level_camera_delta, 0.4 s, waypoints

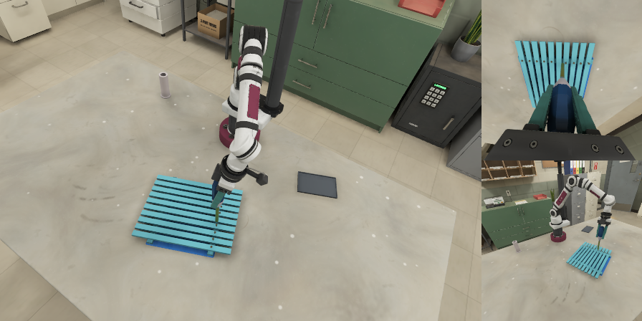R -5 737 490, -24 97 6, -23 0 -97, 34. Camera 902, 7 75 65, 100 -9 0

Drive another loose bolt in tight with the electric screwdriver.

R500500493499500500466
